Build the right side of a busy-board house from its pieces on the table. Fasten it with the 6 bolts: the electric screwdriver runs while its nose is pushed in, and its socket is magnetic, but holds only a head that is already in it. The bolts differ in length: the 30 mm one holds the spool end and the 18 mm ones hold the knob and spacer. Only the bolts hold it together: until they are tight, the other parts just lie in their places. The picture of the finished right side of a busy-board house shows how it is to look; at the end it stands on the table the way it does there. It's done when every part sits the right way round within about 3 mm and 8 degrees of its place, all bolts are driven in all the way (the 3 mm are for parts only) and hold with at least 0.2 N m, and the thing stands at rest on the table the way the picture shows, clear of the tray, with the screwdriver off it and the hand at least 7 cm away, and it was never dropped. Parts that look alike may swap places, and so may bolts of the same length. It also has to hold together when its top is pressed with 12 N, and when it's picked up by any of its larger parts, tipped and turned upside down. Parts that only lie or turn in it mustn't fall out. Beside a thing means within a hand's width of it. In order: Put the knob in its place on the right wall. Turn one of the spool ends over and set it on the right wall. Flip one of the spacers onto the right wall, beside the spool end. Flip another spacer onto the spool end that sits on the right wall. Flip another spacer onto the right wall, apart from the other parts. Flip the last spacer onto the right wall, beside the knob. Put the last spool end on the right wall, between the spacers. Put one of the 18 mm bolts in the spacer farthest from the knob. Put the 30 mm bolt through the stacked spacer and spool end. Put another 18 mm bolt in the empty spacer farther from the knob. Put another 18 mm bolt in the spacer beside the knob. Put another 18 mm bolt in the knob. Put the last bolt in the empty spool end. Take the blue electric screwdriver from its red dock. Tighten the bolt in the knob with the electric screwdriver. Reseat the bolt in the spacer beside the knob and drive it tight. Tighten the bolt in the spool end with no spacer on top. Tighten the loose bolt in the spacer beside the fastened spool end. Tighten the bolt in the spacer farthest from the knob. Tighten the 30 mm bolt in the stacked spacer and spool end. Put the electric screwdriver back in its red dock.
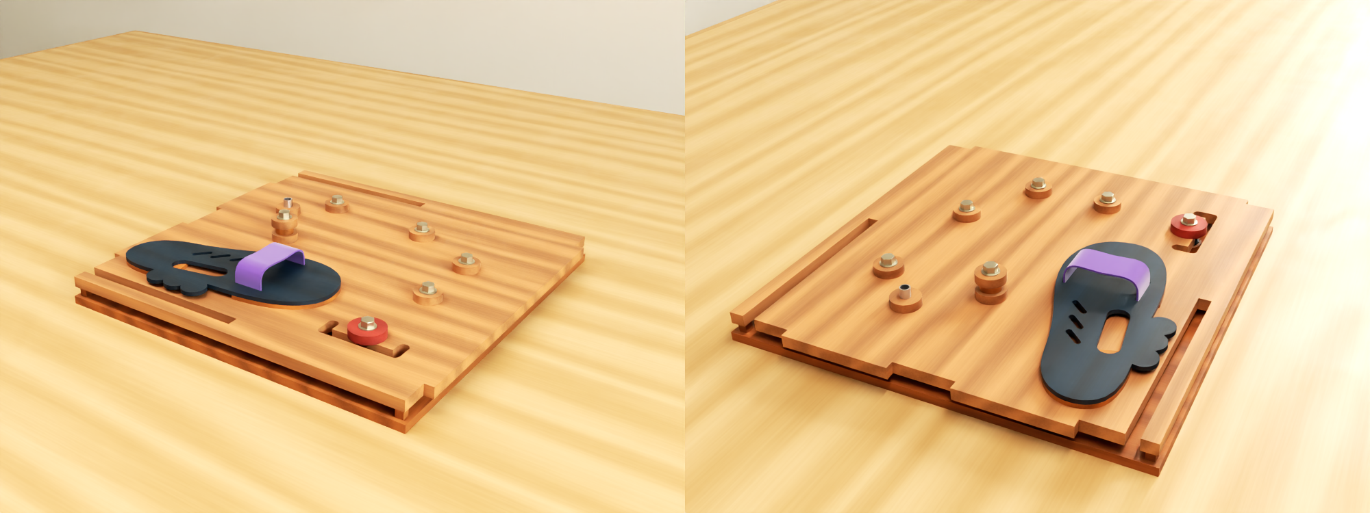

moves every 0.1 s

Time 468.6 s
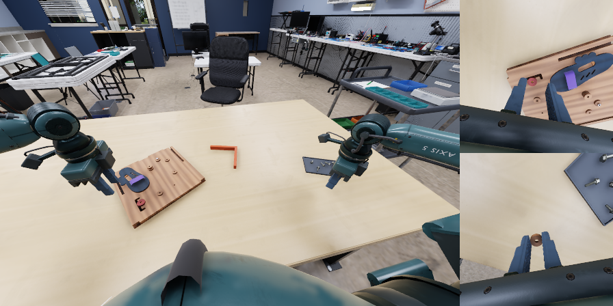C542 R579606327500600500568500574019e625541266 L412594320500600501482499598032e368533259 E488542

R444500502500495501500
R445501503500495500500e482503540 L500500500
R445501504500495500500
R444500504500495500500e473502543
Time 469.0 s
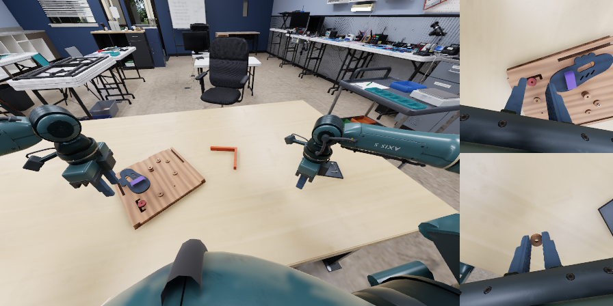C542 R555608329500600500562500579019e618545284 L412595320500600501482499598032e368533259 E488542

R445500504500494501500
R446499504500494501500e467502540
R446500504500495501500
R447499505501495500500
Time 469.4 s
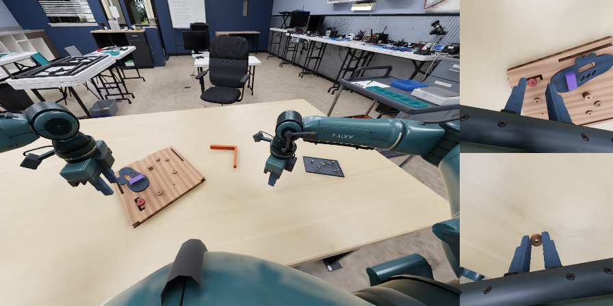C542 R534606331500600500556500583019e603544302 L412593320500600501482499598032e368533259 E488542

R447499504501494500500
R447500503500494500500
R447499503500495501500
R446499503500495501500e452499521
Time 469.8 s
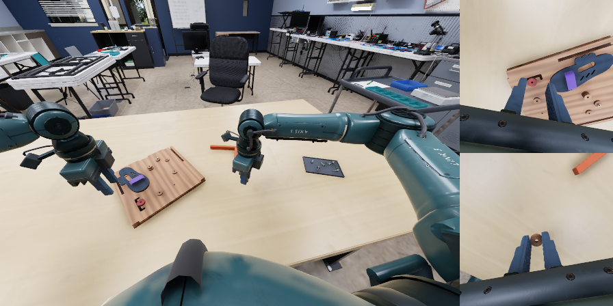C542 R508606334500600500548500588019e584546316 L412593320500600501482499598032e368533259 E488542

R446499504500495501500 Le501496501
R445498505501495500500
R445499504501495500500
R445500503500495501500
